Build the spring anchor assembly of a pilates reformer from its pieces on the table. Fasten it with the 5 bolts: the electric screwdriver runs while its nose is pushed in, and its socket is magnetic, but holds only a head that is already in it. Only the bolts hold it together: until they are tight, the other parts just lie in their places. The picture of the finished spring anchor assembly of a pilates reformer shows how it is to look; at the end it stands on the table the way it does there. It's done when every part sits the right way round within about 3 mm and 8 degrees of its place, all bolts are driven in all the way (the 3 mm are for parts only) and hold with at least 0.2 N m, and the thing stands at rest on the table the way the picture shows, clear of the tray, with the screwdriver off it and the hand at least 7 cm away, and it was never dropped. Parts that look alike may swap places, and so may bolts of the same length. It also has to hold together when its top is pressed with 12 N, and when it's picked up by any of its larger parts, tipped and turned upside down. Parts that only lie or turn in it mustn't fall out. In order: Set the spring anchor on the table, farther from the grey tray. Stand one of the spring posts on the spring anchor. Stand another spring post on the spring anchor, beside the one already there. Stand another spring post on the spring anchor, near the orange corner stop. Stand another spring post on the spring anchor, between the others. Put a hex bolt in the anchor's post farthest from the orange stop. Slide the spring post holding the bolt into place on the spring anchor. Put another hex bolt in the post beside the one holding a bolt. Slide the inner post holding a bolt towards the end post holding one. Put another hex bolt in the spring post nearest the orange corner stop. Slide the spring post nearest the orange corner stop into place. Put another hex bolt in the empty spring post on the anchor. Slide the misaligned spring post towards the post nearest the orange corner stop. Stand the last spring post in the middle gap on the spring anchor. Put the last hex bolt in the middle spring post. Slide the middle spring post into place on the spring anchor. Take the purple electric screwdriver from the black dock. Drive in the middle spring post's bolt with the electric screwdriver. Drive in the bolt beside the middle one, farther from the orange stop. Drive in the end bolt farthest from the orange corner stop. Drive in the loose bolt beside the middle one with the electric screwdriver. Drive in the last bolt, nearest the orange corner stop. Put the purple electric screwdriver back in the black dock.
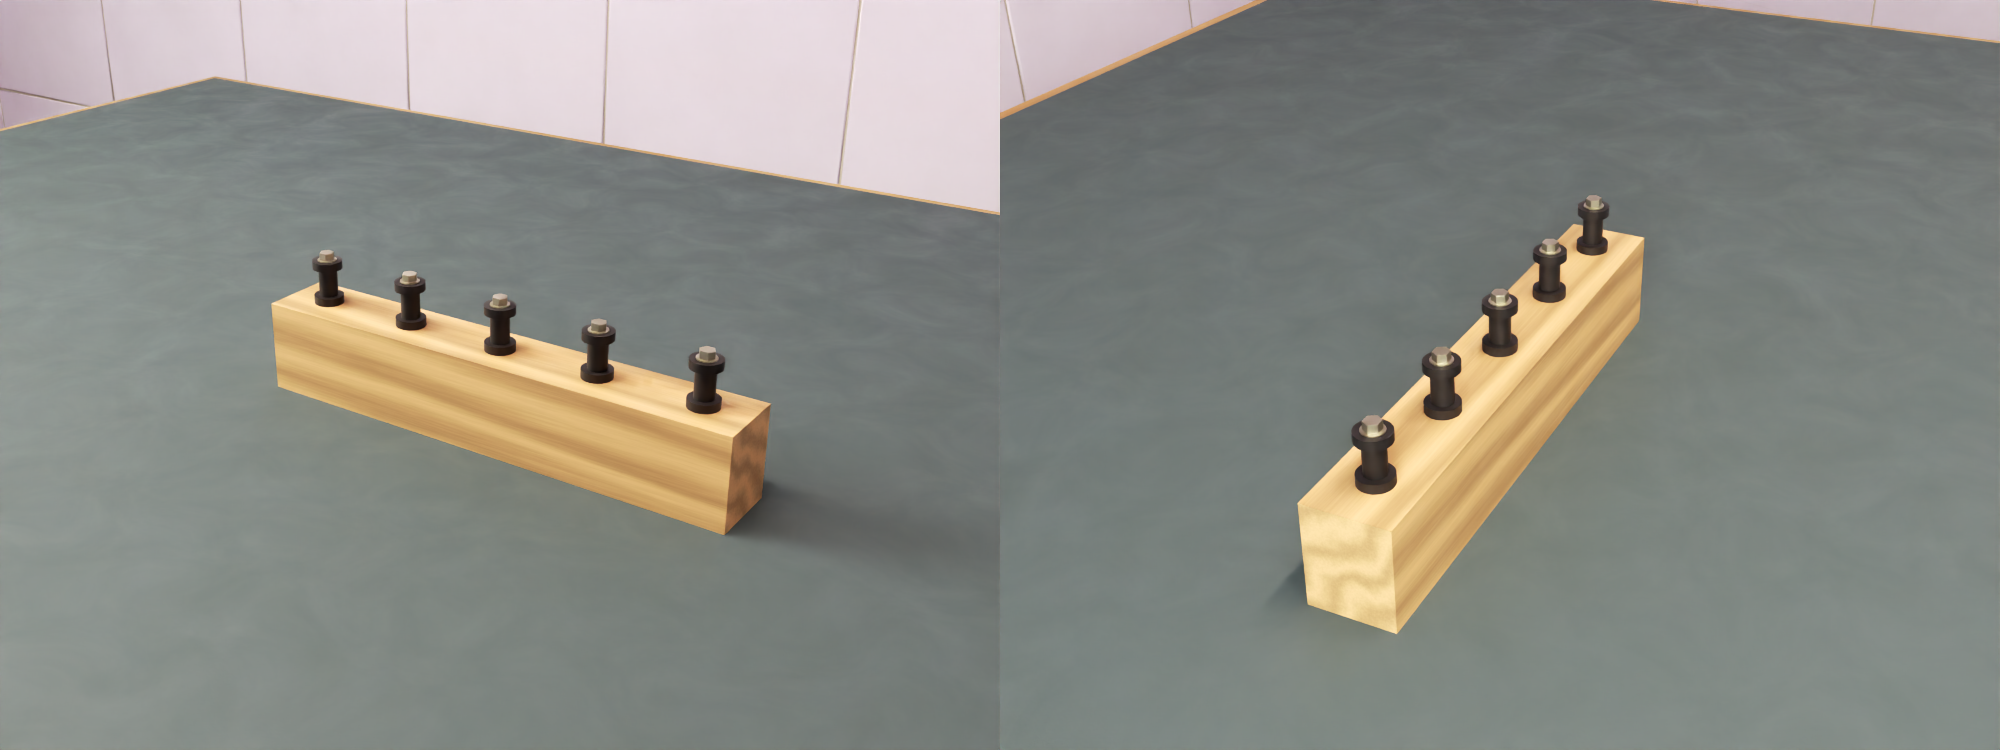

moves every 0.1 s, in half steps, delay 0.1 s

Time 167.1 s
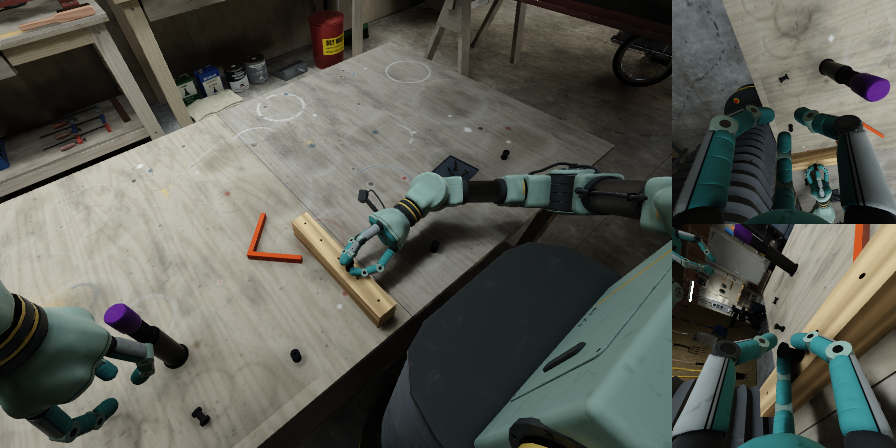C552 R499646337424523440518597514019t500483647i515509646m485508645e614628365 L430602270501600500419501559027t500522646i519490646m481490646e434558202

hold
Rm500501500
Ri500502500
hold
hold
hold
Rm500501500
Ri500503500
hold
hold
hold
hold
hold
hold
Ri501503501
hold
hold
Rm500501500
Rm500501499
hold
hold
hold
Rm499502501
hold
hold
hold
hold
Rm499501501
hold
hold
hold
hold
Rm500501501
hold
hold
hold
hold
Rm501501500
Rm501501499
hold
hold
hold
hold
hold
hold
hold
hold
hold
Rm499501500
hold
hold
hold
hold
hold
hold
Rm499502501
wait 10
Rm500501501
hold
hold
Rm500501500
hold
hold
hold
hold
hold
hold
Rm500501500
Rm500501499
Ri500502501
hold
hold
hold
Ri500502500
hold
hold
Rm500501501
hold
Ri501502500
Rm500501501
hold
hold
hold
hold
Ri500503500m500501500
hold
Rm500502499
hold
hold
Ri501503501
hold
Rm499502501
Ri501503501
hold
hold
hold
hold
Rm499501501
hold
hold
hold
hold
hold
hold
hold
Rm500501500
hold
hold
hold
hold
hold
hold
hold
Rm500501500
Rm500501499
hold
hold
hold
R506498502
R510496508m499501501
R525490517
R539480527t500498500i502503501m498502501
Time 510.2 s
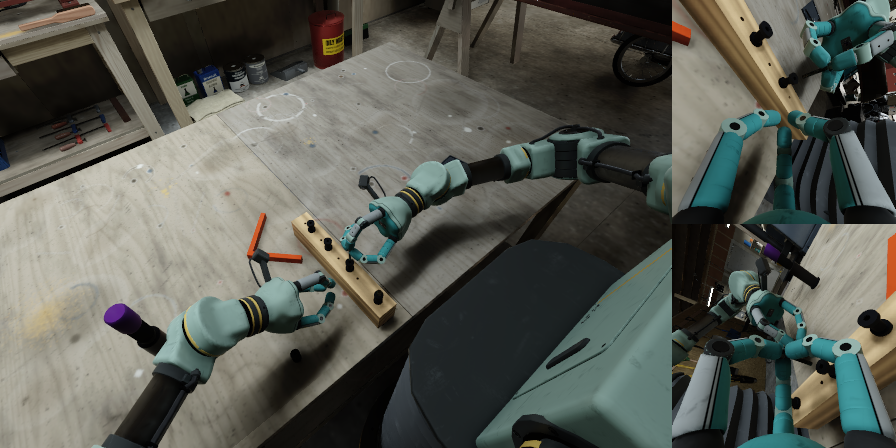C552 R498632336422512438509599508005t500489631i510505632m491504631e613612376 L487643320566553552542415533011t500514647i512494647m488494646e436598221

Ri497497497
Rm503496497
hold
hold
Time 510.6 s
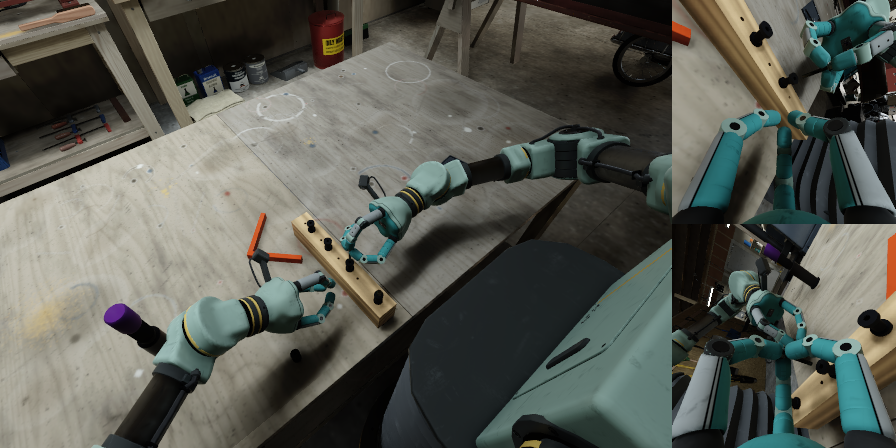C552 R498632336422512438509599508005t500489631i509505631m491504632e613612376 L487643320566553552542415533011t500514647i512494647m488494646e436598221

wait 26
Ri498496498
hold
hold
Ri497497498
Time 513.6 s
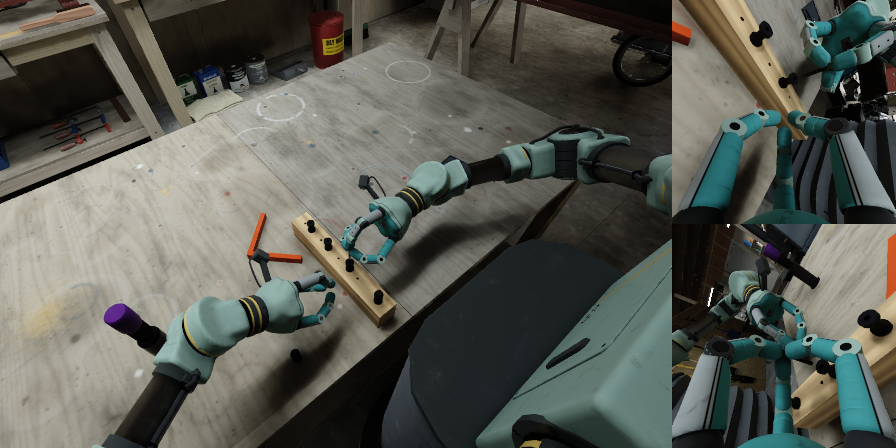C552 R498632336422512438509599508005t500489631i510504632m491503631e613612376 L487643320566553552542415533011t500514647i512494647m488494646e436598221

Ri496497497m503499498
Rm503500499
hold
Rt500503498
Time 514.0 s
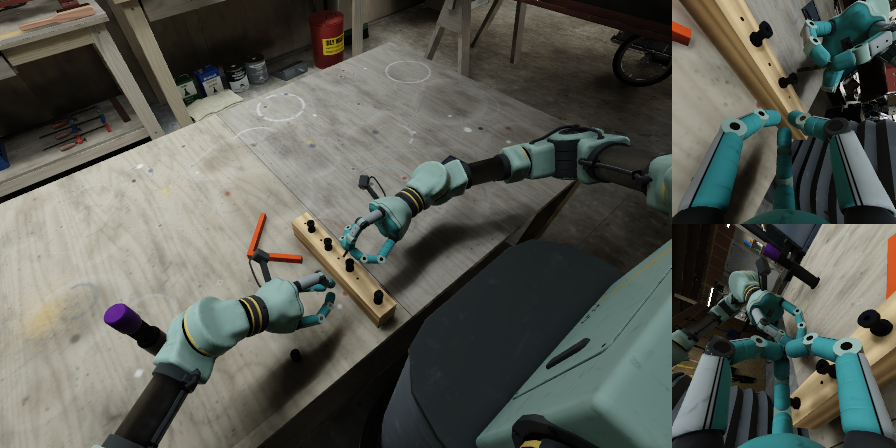C552 R498632336422512438509599508005t500490631i511504632m491503631e613612376 L487643320566553552542415533011t500514647i512494647m488494646e436598221

hold
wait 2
Rt500502499m502500500
Ri496498497
Rm502501500
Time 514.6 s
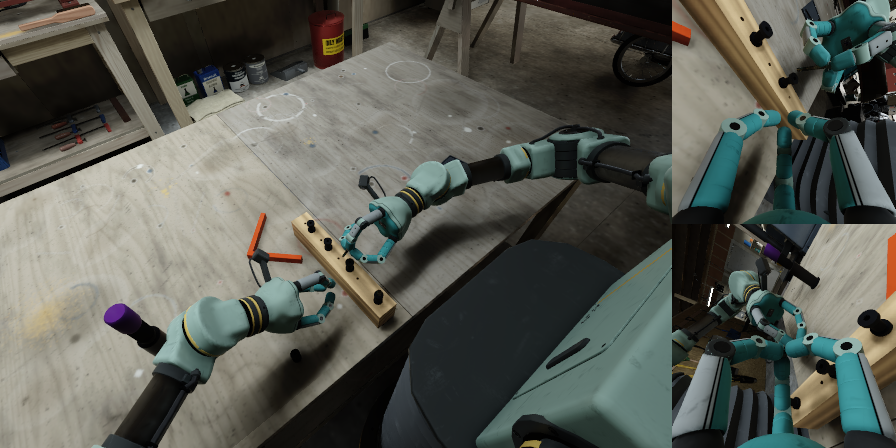C552 R498632336422512438509599508005t500490631i511504632m491503631e613612376 L487643320566553552542415533011t500514647i512494647m488494646e436598221

hold
hold
hold
Rt500501499
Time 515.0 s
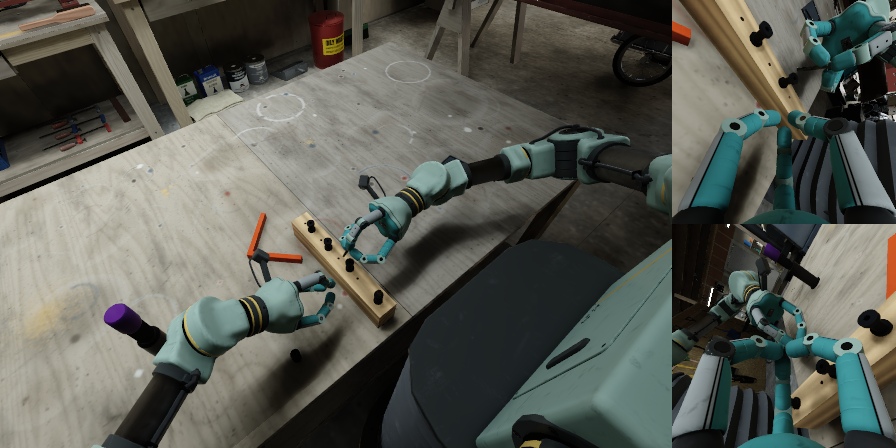C552 R498632336422512438509599508005t500490631i511505632m491504632e613612376 L487643320566553552542415533011t500514647i512494647m488494646e436598221

Ri496498497
hold
Rm502501499
Rt500502499
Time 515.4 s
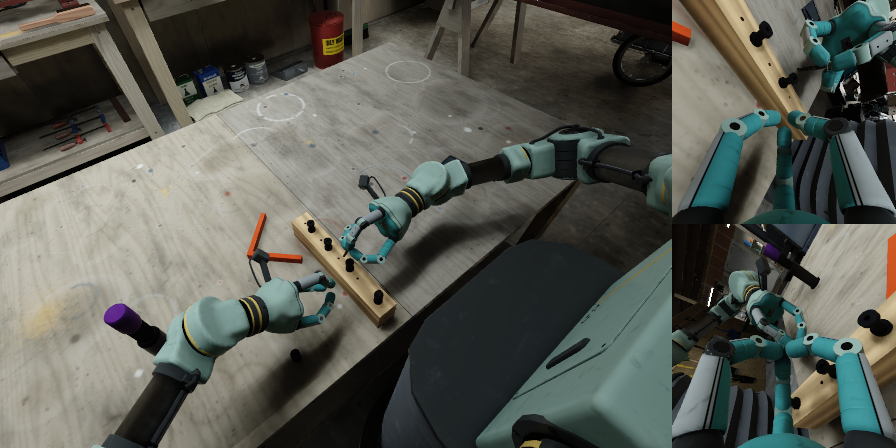C552 R498632336422512438509599508005t500490631i511504632m491504632e613612376 L487643320566553552542415533011t500514647i512494647m488494646e436598221

Ri495498497
Rm502500499
hold
hold
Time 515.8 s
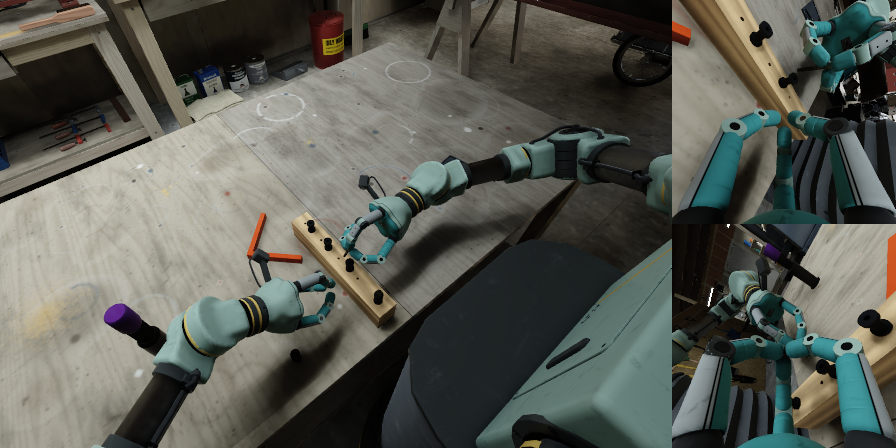C552 R498632336422512438509599508005t500490631i511505632m491505632e613612376 L487643320566553552542415533011t500514647i512494647m488494646e436598221

hold
hold
hold
Ri495498497
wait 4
Ri495499496
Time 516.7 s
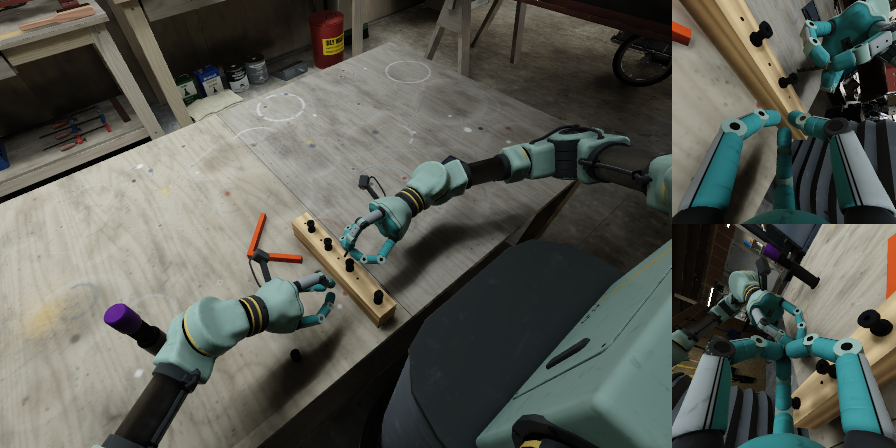C552 R498632336422512438509599508005t500490631i511505632m491505632e613612376 L487643320566553552542415533011t500514647i512494647m488494646e436598221

hold
hold
Ri495498497m503500499
Rm504500499
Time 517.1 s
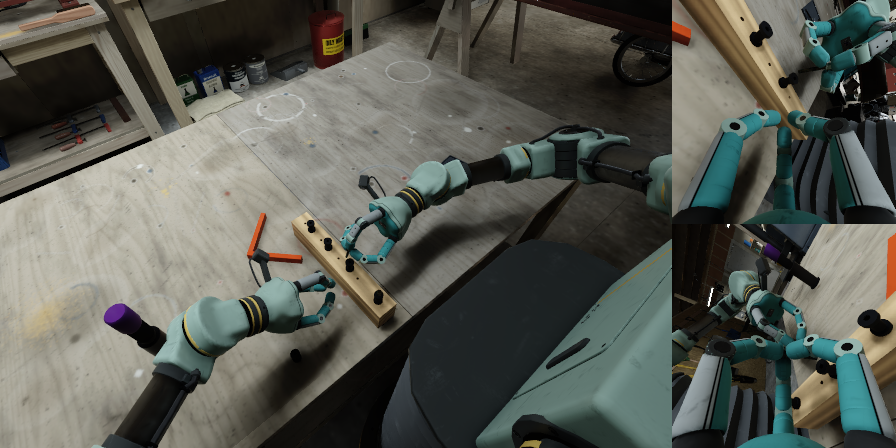C552 R498632336422512438509599508005t500490631i510506631m490505632e613612376 L487643320566553552542415533011t500514647i512494647m488494646e436598221

hold
Rm504500498
hold
hold
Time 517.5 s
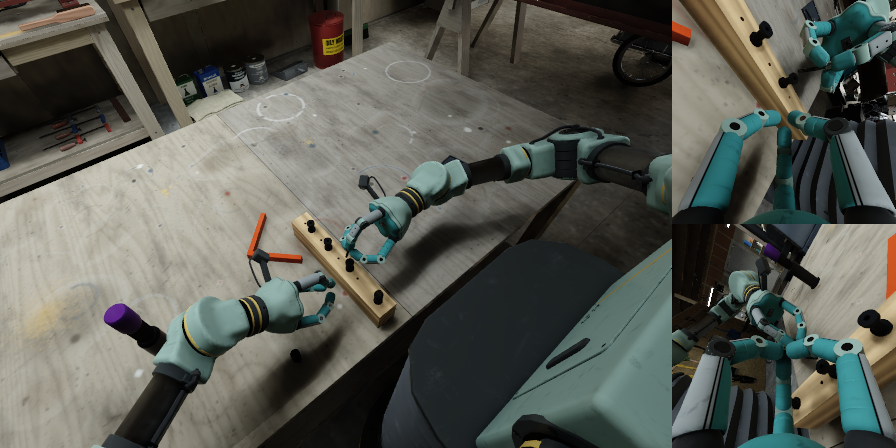C552 R498632336422512438509599508005t500490631i510506632m491505632e613612376 L487643320566553552542415533011t500514647i512494647m488494646e436598221

Rm503500499
hold
hold
hold
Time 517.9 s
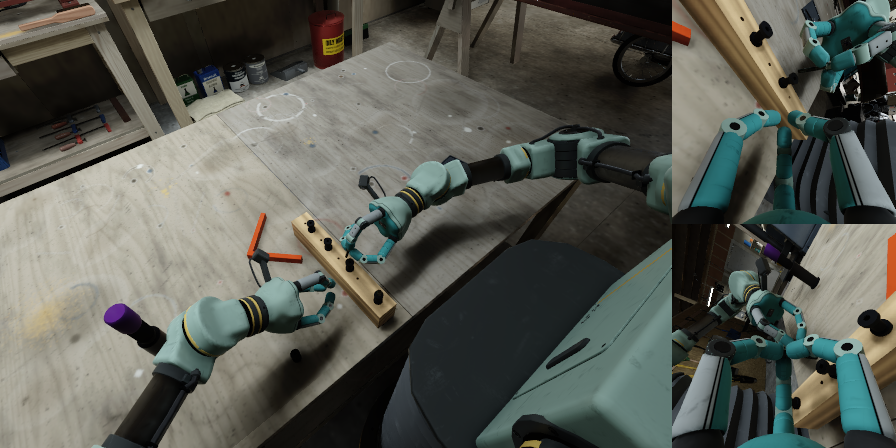C552 R498632336422512438509599508005t500490631i510506632m491505632e613612376 L487643320566553552542415533011t500514647i512494647m488494646e436598221

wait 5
Rt500501499
Ri495499497
hold
hold
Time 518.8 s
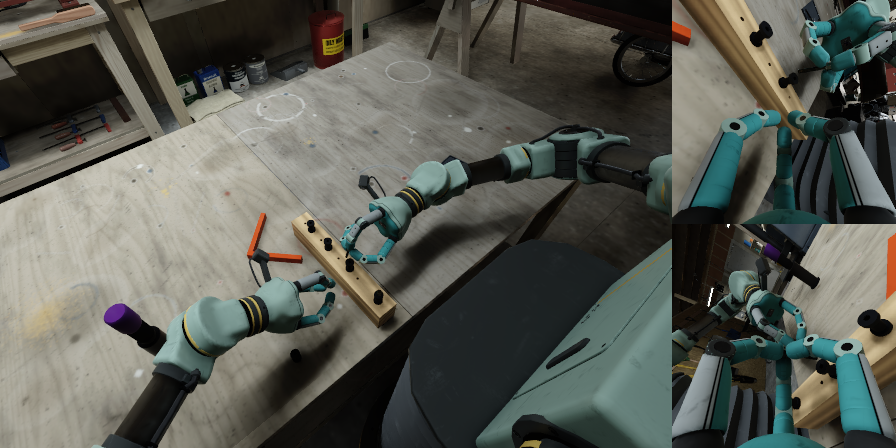C552 R498632336422512438509599508005t500490631i510506632m491505632e613612376 L487643320566553552542415533011t500514647i512494647m488494646e436598221

Ri495498497
Rm504500498
hold
hold
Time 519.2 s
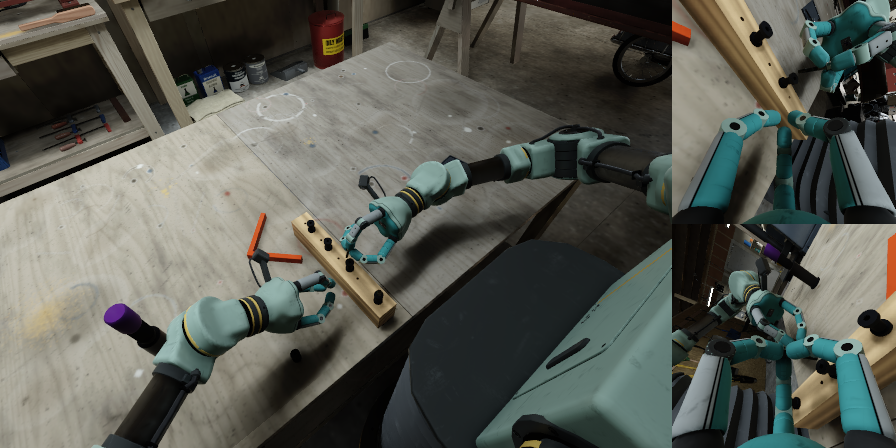C552 R498632336422512438509599508005t500490631i510506632m491505632e613612376 L487643320566553552542415533011t500514647i512494647m488494646e436598221

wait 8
Rt500501500
hold
hold
hold
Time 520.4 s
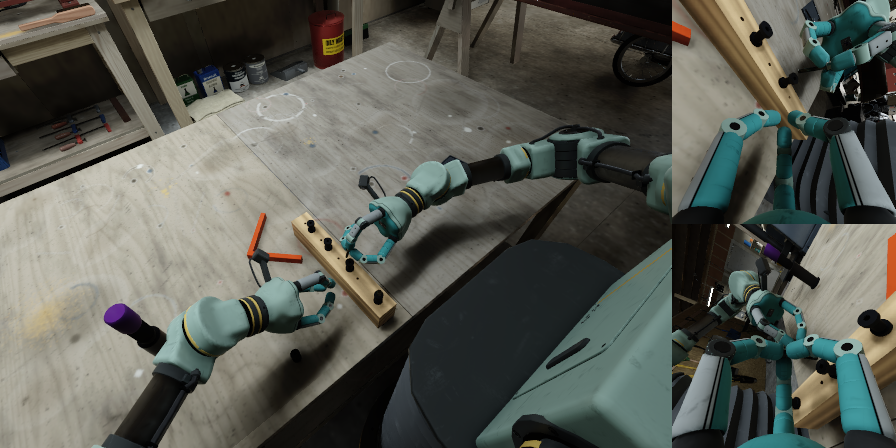C552 R498632336422512438509599508005t500490632i510506632m491505632e613612376 L487643320566553552542415533011t500514647i512494647m488494646e436598221

hold
Ri495499497m503500499
Rt500500499
Ri496499497
hold
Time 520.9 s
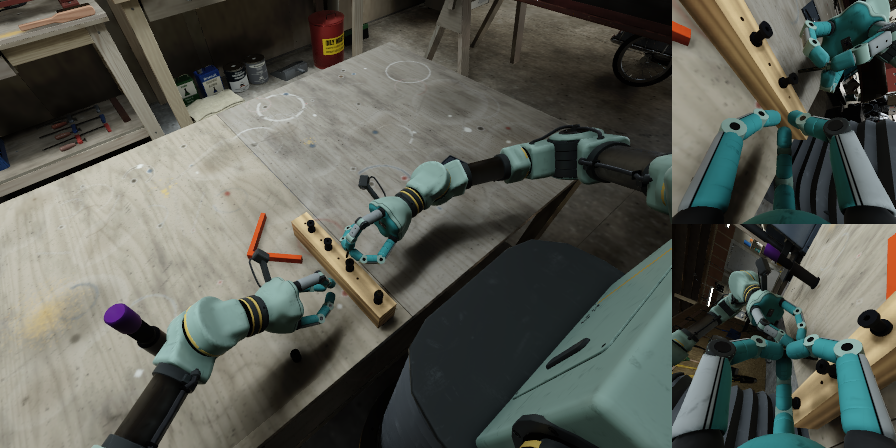C552 R498632336422512438509599508005t500490631i510506632m491505632e613612376 L487643320566553552542415533011t500514647i512494647m488494646e436598221

Rt500501500i495498496m503500498
Ri493498495m505499497
Rt500502499
Ri493498496
Ri494498496
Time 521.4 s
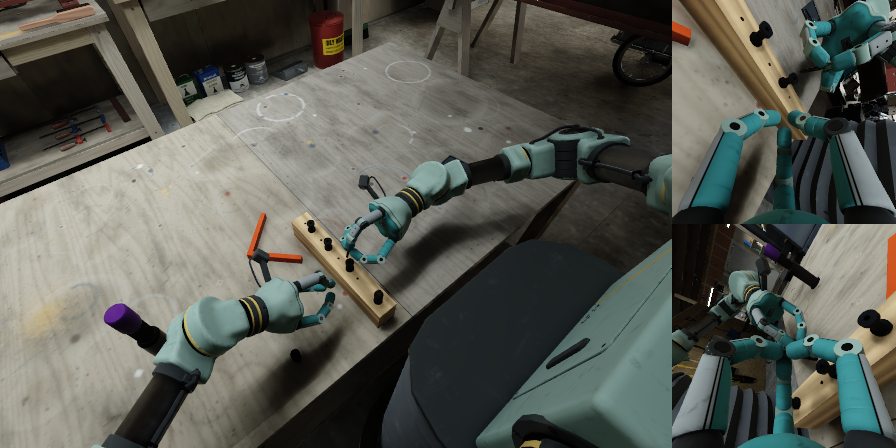C552 R498632336422512438509599508005t500490631i510506631m491505631e613612376 L487643320566553552542415533011t500514647i512494647m488494646e436598221

hold
Rm504500498
Rt500501500
hold
hold
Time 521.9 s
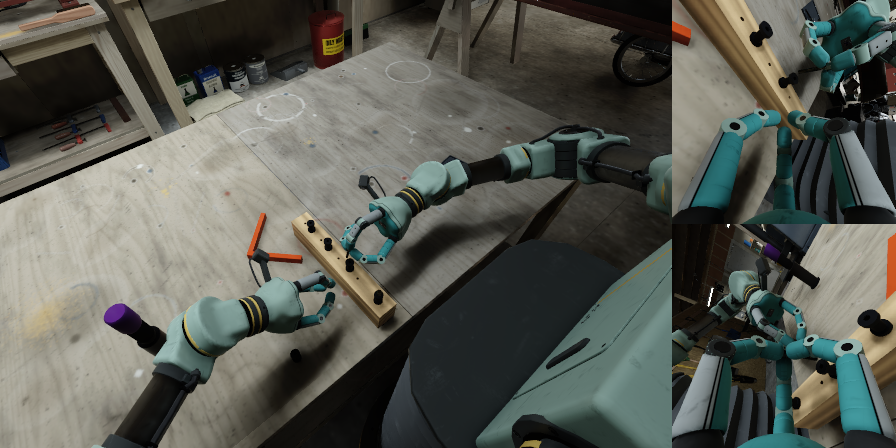C552 R498632336422512438509599508005t500490631i510506631m491505631e613612376 L487643320566553552542415533011t500514647i512494647m488494646e436598221

hold
Ri495498497
hold
hold
Ri495499497m503500499
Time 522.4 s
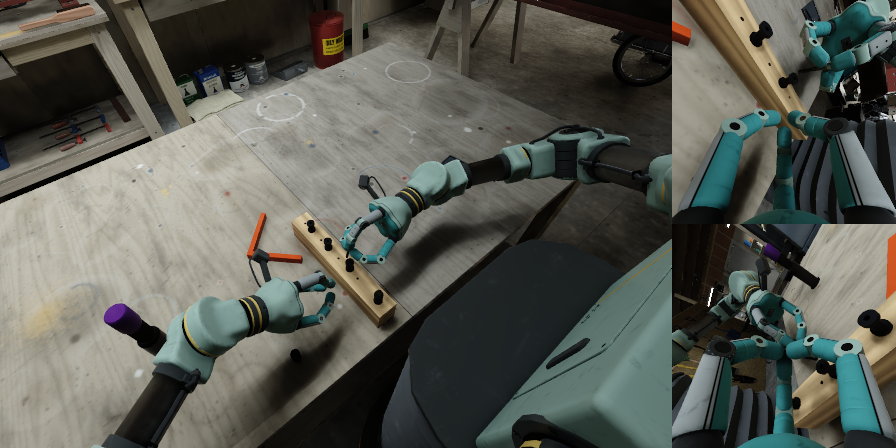C552 R498632336422512438509599508005t500490632i510506632m491505631e613612376 L487643320566553552542415533011t500514647i512494647m488494646e436598221

hold
Rt500500499
hold
Rm502500499
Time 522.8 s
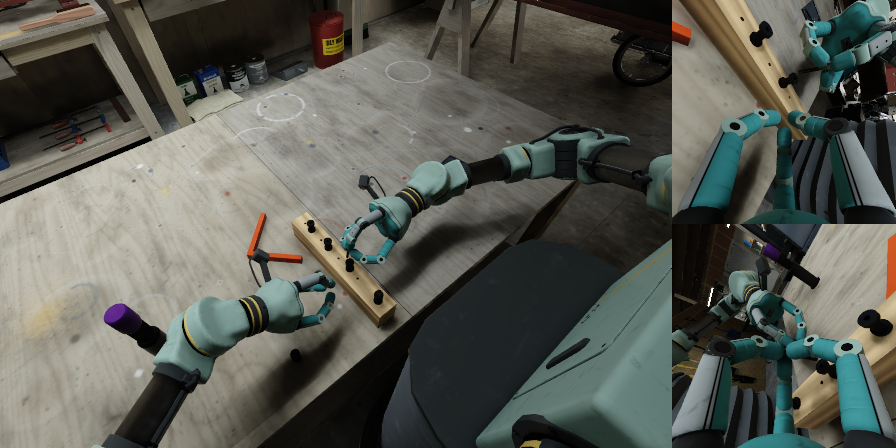C552 R498632336422512438509599508005t500490631i510506632m491506632e613612376 L487643320566553552542415533011t500514647i512494647m488494646e436598221

Rt500501500i494498496m503499498
Rt500502499m504498498
Rt500503499i495497496m504497497
hold
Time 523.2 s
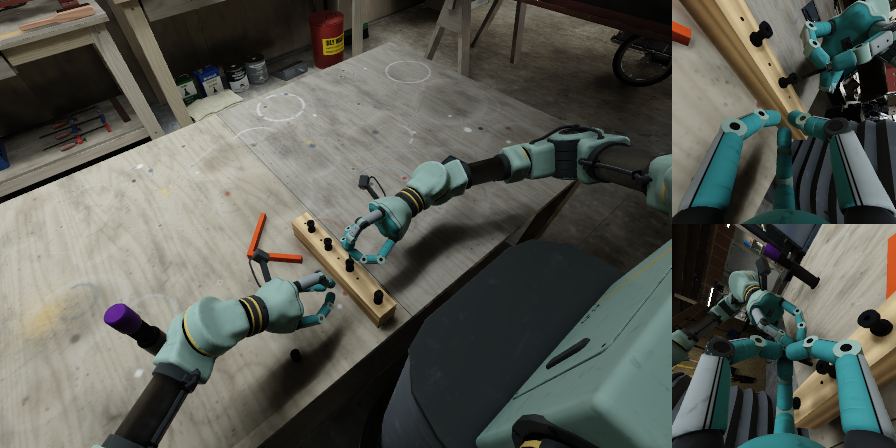C552 R498632336422512438509599508005t500490632i509506631m492506631e613612376 L487643320566553552542415533011t500514647i512494647m488494646e436598221

hold
Rm503498498
hold
Rt500502499i496498497m502498499
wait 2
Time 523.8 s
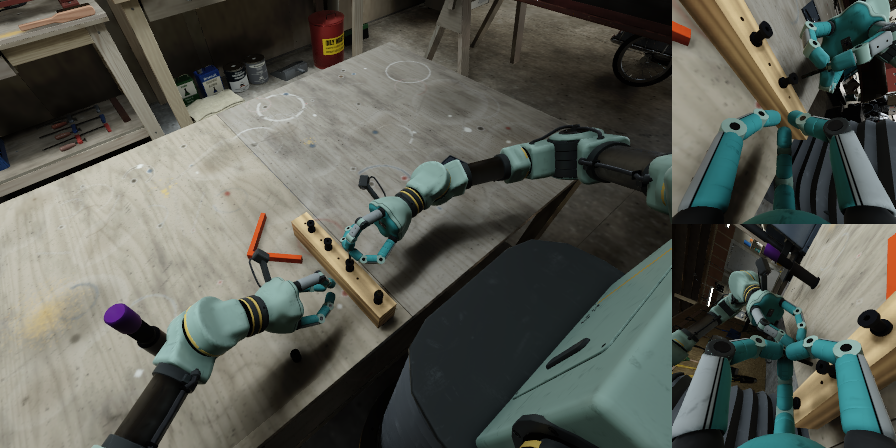C552 R498632336422512438509599508005t500490632i509506631m492506631e613612376 L487643320566553552542415533011t500514647i512494647m488494646e436598221

Ri497498497
Rm501497498
Rm501497499
hold
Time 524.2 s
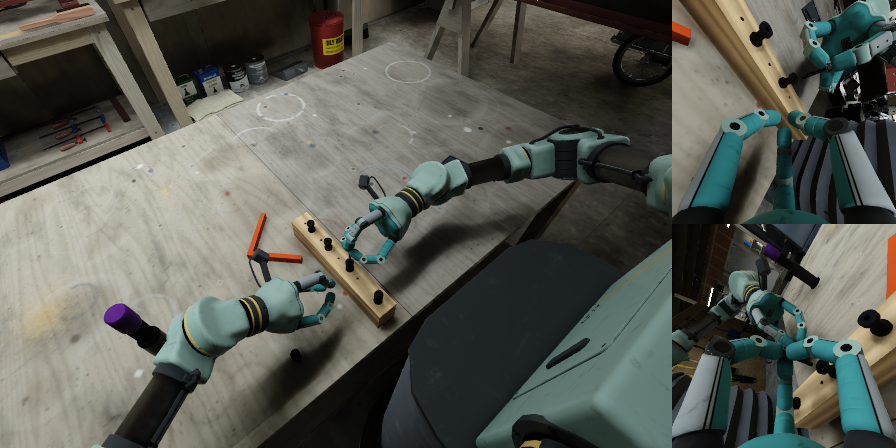C552 R498632336422512438509599508005t500490632i509506631m491506632e613612376 L487643320566553552542415533011t500514647i512494647m488494646e436598221

hold
Rm502498498
Ri497497498
hold
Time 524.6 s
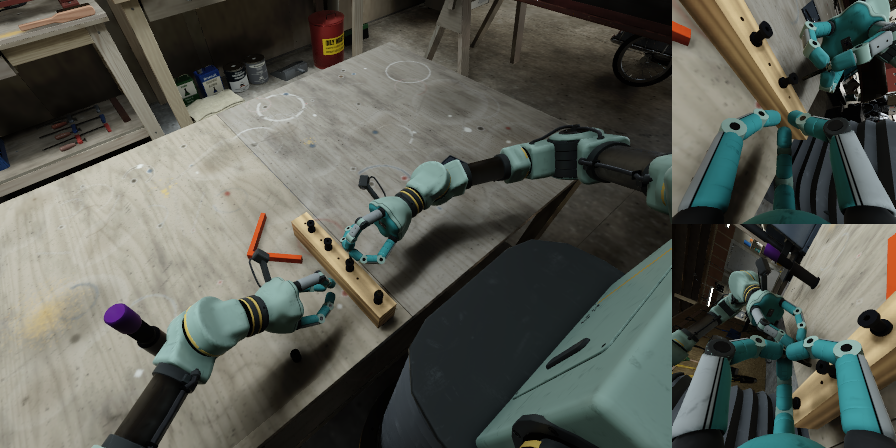C552 R498632336422512438509599508005t500490632i509506631m491506632e613612376 L487643320566553552542415533011t500514647i512494647m488494646e436598221

hold
hold
Rm502497499
Ri498497498
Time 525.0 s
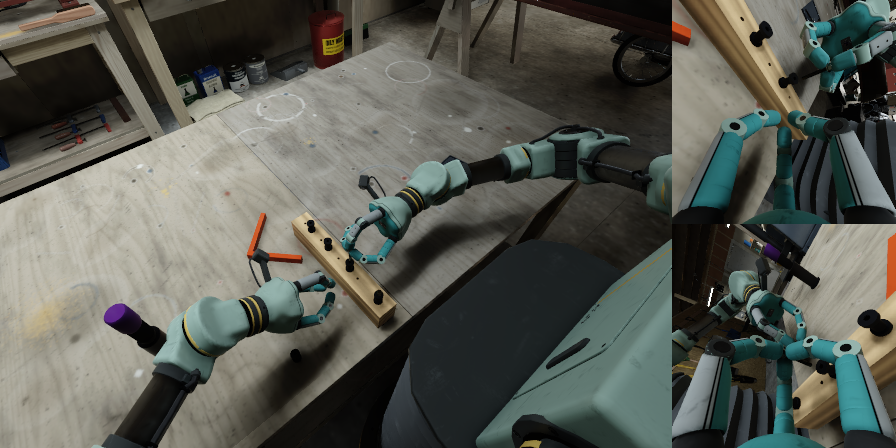C552 R498632336422512438509599508005t500490632i508506632m491506631e613612376 L487643320566553552542415533011t500514647i512494647m488494646e436598221

hold
Rm501498499
Rt500502499i498498498
hold
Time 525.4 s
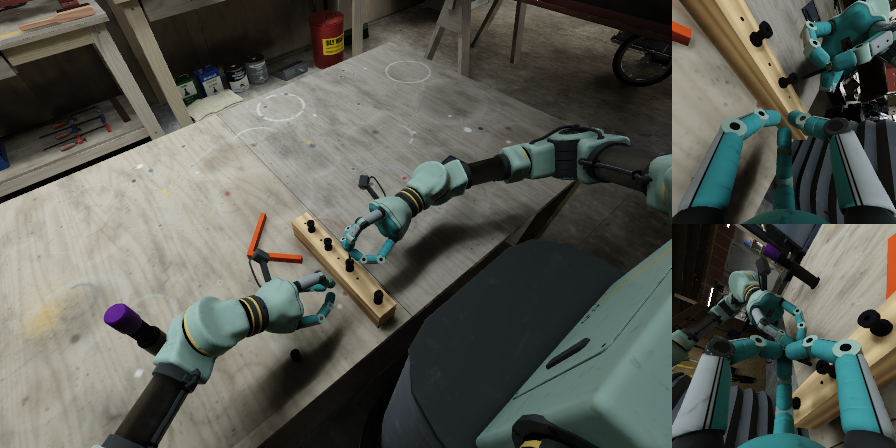C552 R498632336422512438509599508005t500489632i509506632m491506632e613612376 L487643320566553552542415533011t500514647i512494647m488494646e436598221

hold
Ri499498498m500498499
hold
hold
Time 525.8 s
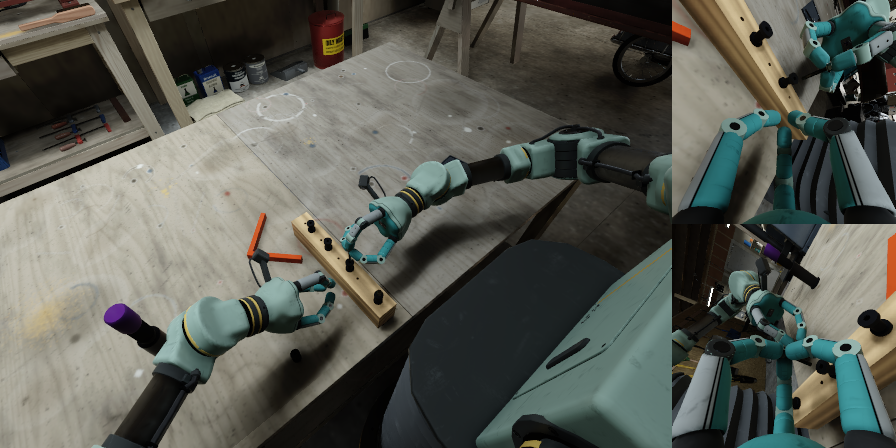C552 R498632336422512438509599508005t500489632i509506631m491506632e613612376 L487643320566553552542415533011t500514647i512494647m488494646e436598221

Rt500502498m502497498
Ri498498499
Rt500503498i497498498m504497497
Rt500504498i496498498m504496497
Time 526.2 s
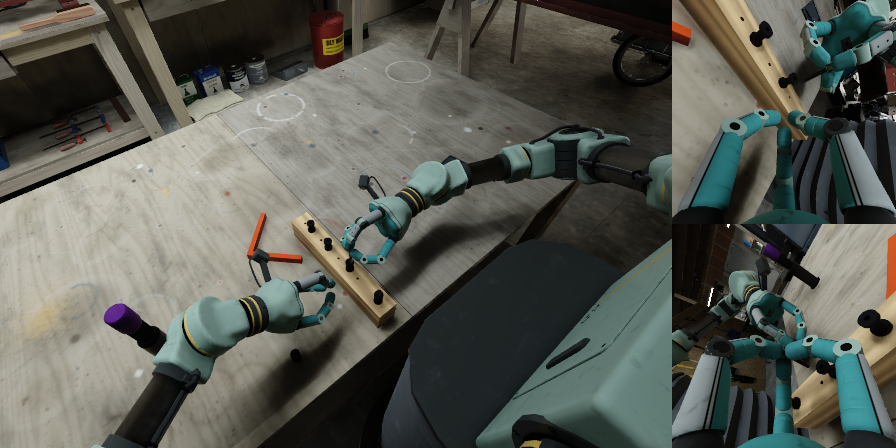C552 R498632336422512438509599508005t500489632i509505631m490505632e613612376 L487643320566553552542415533011t500514647i512494647m488494646e436598221

hold
hold
hold
Ri497498498
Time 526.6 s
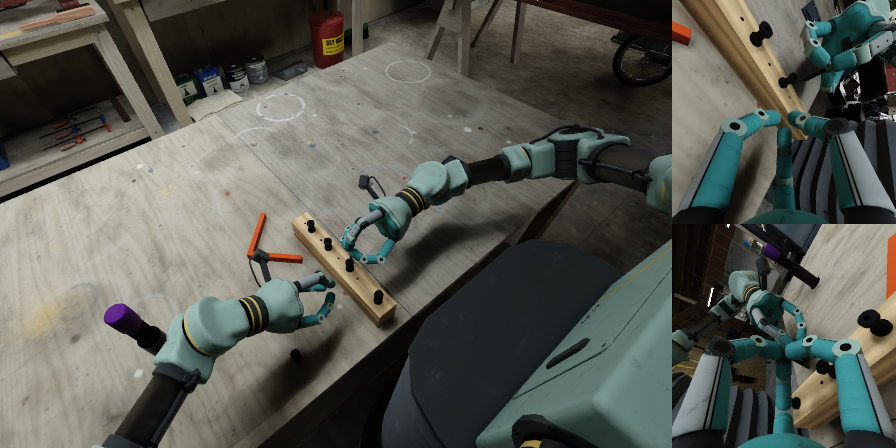C552 R498632336422512438509599508005t500490632i509505631m491505632e613612376 L487643320566553552542415533011t500514647i512494647m488494646e436598221

Rt500503498m503497498
hold
Ri498498498m502497498
Ri498499499
hold
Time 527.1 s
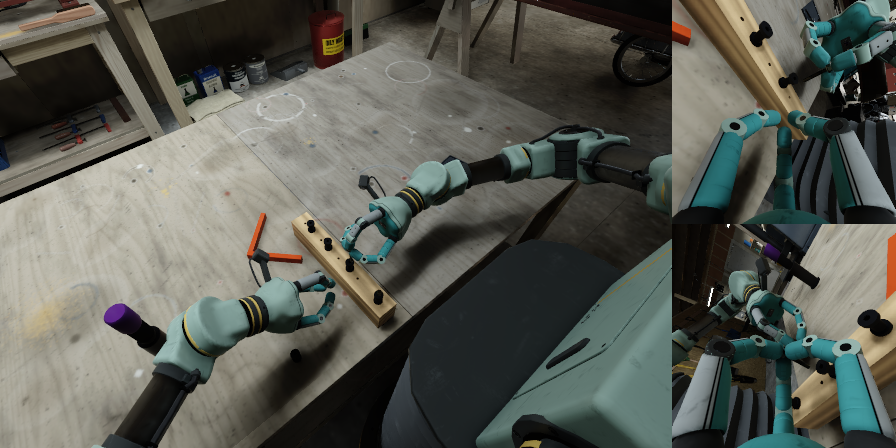C552 R498632336422512438509599508005t500490632i509505631m490505632e613612376 L487643320566553552542415533011t500514647i512494647m488494646e436598221

hold
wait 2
Ri499499499
hold
hold
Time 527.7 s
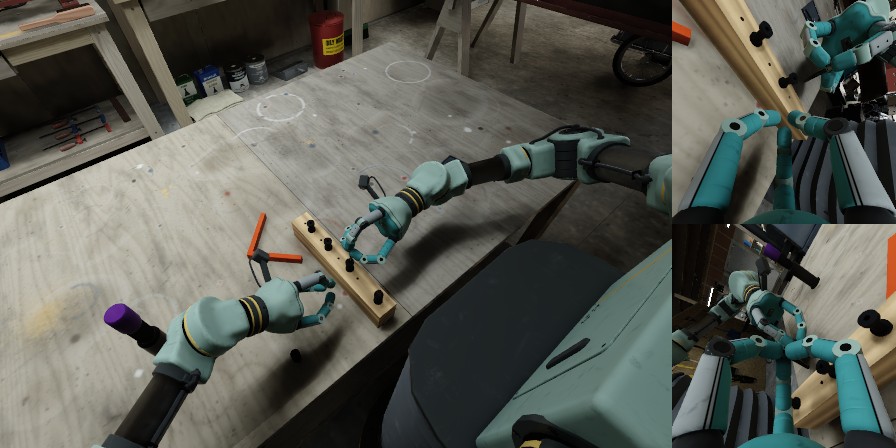C552 R498632336422512438509599508005t500490632i509505632m490505632e613612376 L487643320566553552542415533011t500514647i512494647m488494646e436598221

hold
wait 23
Ri499498500
hold
hold
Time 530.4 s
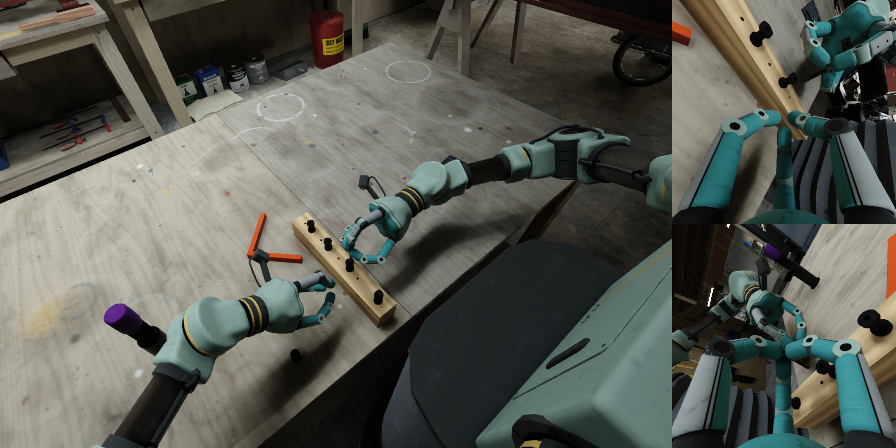C552 R498632336422512438509599508005t500490632i509505632m490505632e613612376 L487643320566553552542415533011t500514647i512494647m488494646e436598221

Ri499499499
hold
Rt500502499m502498499
hold
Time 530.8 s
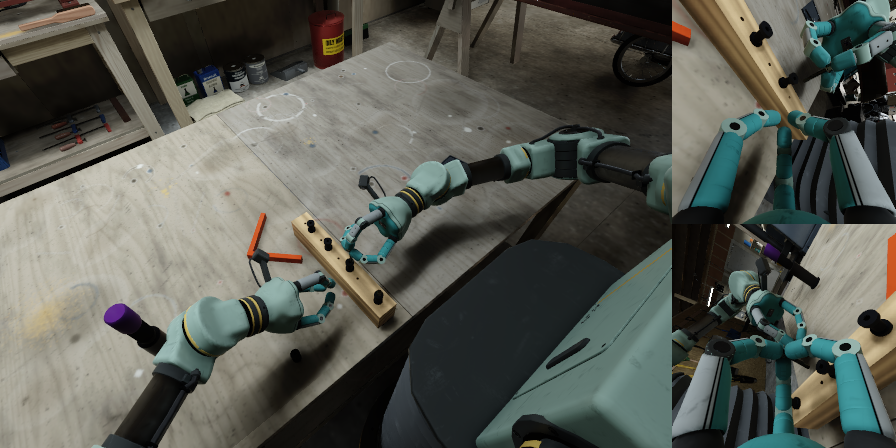C552 R498632336422512438509599508005t500490632i509505632m490505632e613612376 L487643320566553552542415533011t500514647i512494647m488494646e436598221

Rt500502498
hold
Ri499500500
hold
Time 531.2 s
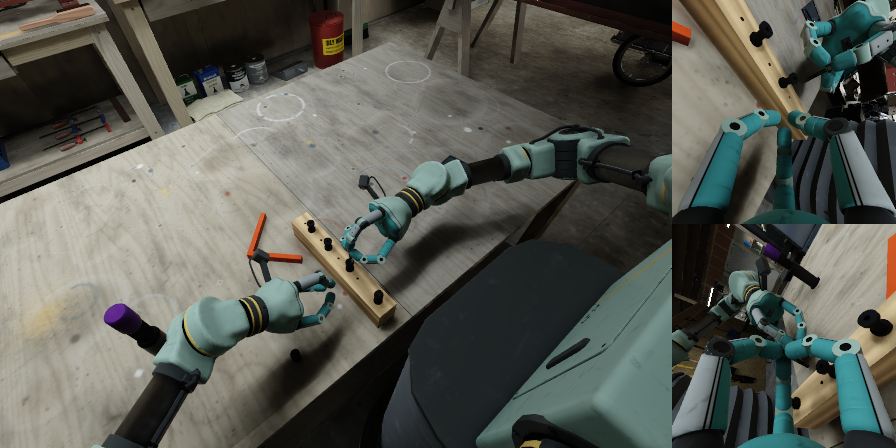C552 R498632336422512438509599508005t500489632i509505632m490505632e613612376 L487643320566553552542415533011t500514647i512494647m488494646e436598221

Rm502497498
Rt500503498
Ri499499499
hold
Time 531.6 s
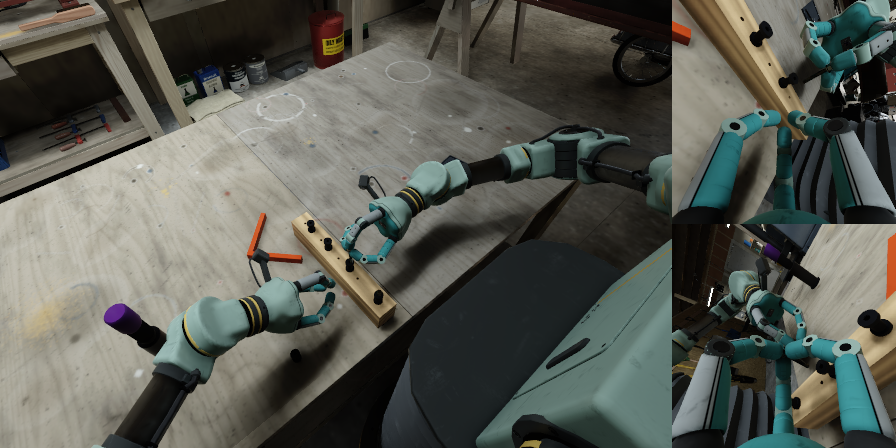C552 R498632336422512438509599508005t500489632i509505632m490505632e613612376 L487643320566553552542415533011t500514647i512494647m488494646e436598221

hold
Rm503497497
hold
hold
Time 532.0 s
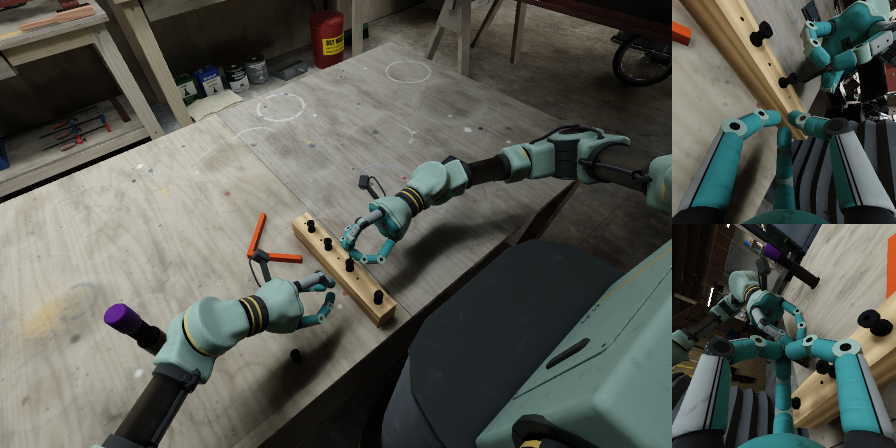C552 R498632336422512438509599508005t500489632i509505632m490505632e613612376 L487643320566553552542415533011t500514647i512494647m488494646e436598221

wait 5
Ri498498499
hold
hold
hold
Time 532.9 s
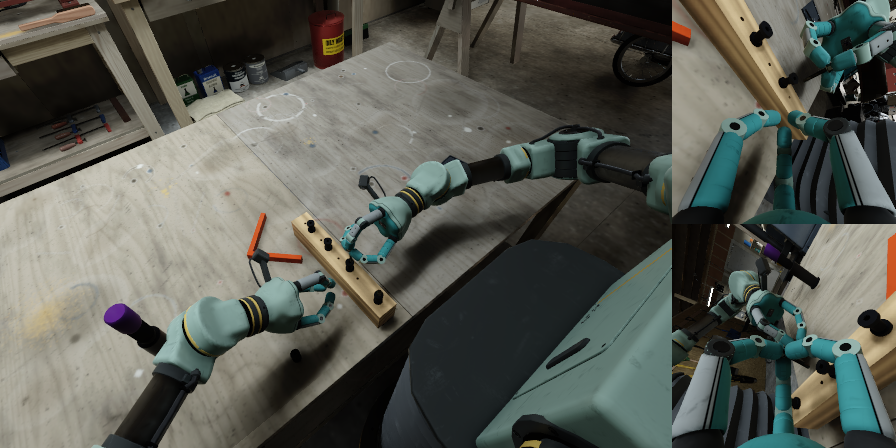C552 R498632336422512438509599508005t500489632i509505632m490505632e613612376 L487643320566553552542415533011t500514647i512494647m488494646e436598221

Ri499499499
hold
hold
hold
hold
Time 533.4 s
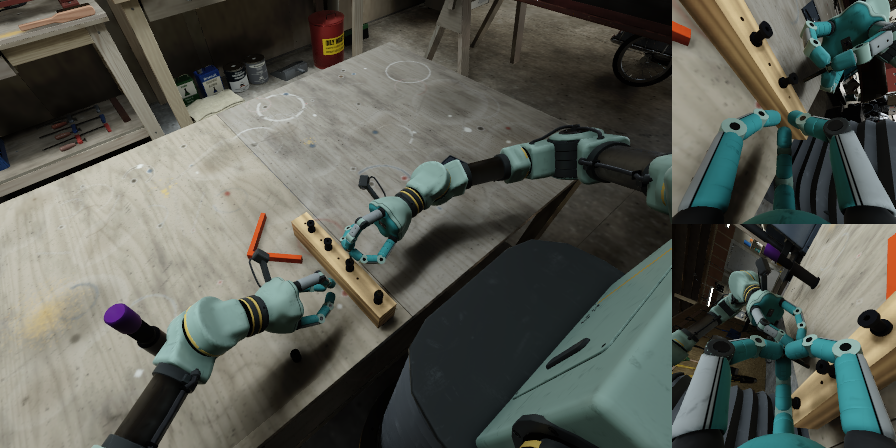C552 R498632336422512438509599508005t500489632i509505632m490505632e613612376 L487643320566553552542415533011t500514647i512494647m488494646e436598221

Ri498499499
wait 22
Rt500504498
hold
hold
Rt500503498
Ri499499500
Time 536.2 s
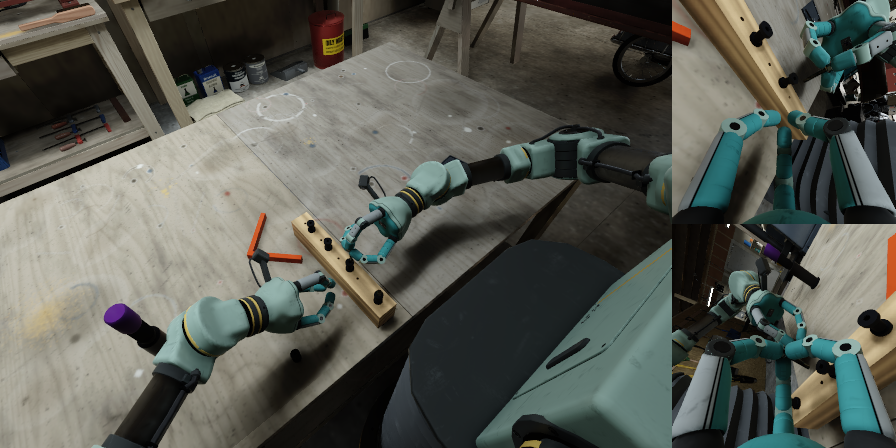C552 R498632336422512438509599508005t500490632i509505632m490505632e613612376 L487643320566553552542415533011t500514647i512494647m488494646e436598221

hold
Rm503498498
Rt500502498
Rt500502499i500499500
Rm502498499
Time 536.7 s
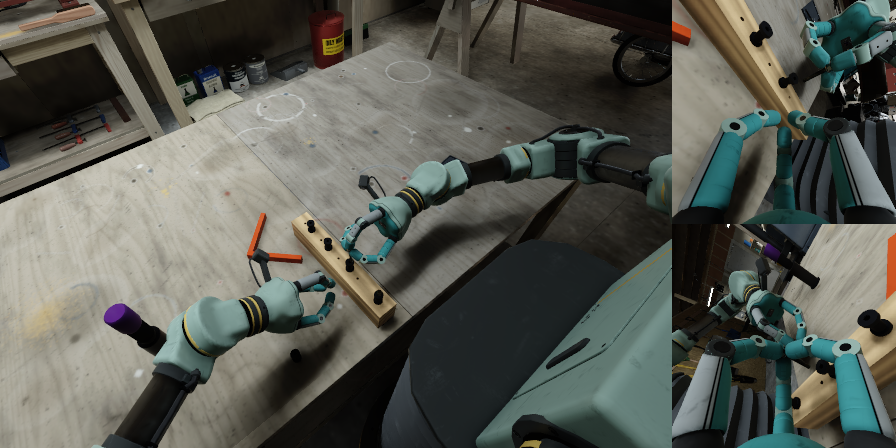C552 R498632336422512438509599508005t500490632i509505632m491505632e613612376 L487643320566553552542415533011t500514647i512494647m488494646e436598221

hold
Ri499500499
hold
Rt500501499
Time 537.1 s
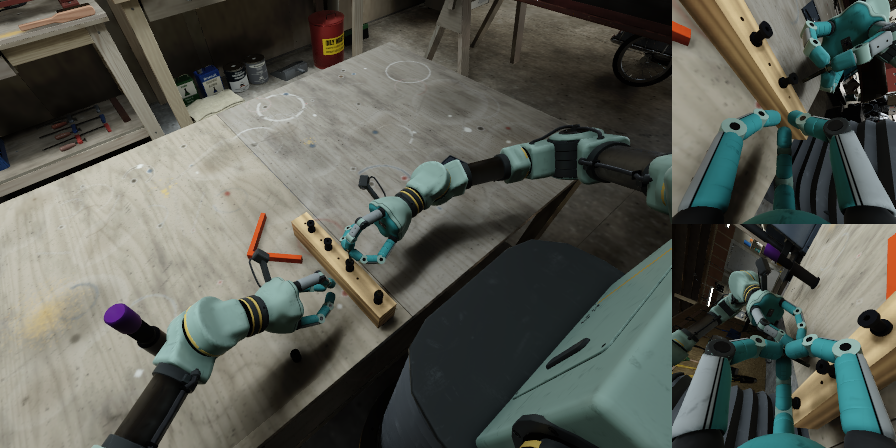C552 R498632336422512438509599508005t500490632i510505632m490505632e613612376 L487643320566553552542415533011t500514647i512494647m488494646e436598221

Ri501500500
hold
Rt500502499i500499500m502498498
Rt500503498i498499499
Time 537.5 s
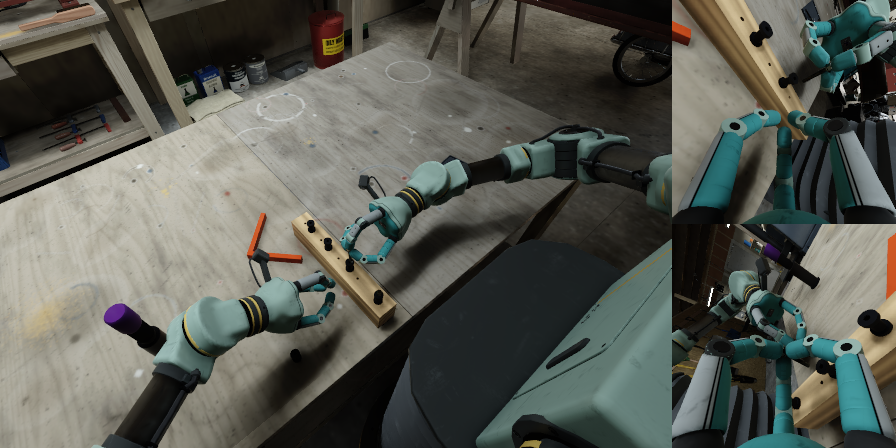C552 R498632336422512438509599508006t500489632i510505632m491505632e613612376 L487643320566553552542415533011t500514647i512494647m488494646e436598221

Rm503498497
hold
Rm503497498
hold
